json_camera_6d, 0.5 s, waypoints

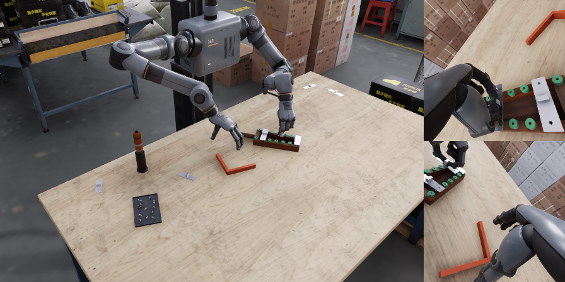R 60 -4 1454, 0 81 59, 94 20 -28, 96, tips 17 -13 122, 29 106 123, 6 107 125, -18 107 121. L 319 -47 1611, 1 80 60, -10 -59 80, 0, tips 17 -36 107, 25 -55 109, 6 -44 66, -13 -42 58. Base. Camera 991, -1 -81 -59
{"right": {"position": [0.060, -0.004, 1.454], "rotation": [0.347, -0.554, 0.757, 0.938, 0.202, -0.283], "gripper": 0.096, "thumb": [0.017, -0.013, 0.122], "index": [0.029, 0.106, 0.123], "middle": [0.006, 0.107, 0.125], "ring": [-0.018, 0.107, 0.121]}, "left": {"position": [0.319, -0.047, 1.611], "rotation": [-0.995, 0.068, -0.075, -0.101, -0.591, 0.800], "gripper": 0.000, "thumb": [0.017, -0.036, 0.107], "index": [0.025, -0.055, 0.109], "middle": [0.006, -0.044, 0.066], "ring": [-0.013, -0.042, 0.058]}, "base": [0.000, 0.000, 0.000]}

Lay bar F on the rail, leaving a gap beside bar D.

{"right": {"position": [0.061, -0.005, 1.455], "rotation": [0.347, -0.554, 0.757, 0.938, 0.201, -0.283], "gripper": 0.096, "thumb": [0.017, -0.013, 0.122], "index": [0.029, 0.106, 0.124], "middle": [0.006, 0.107, 0.125], "ring": [-0.018, 0.107, 0.121]}, "left": {"position": [0.317, -0.041, 1.615], "rotation": [-0.996, 0.062, -0.068, -0.092, -0.586, 0.805], "gripper": 0.000, "thumb": [0.018, -0.039, 0.106], "index": [0.025, -0.051, 0.107], "middle": [0.006, -0.044, 0.066], "ring": [-0.013, -0.041, 0.059]}, "base": [0.000, 0.000, 0.000]}
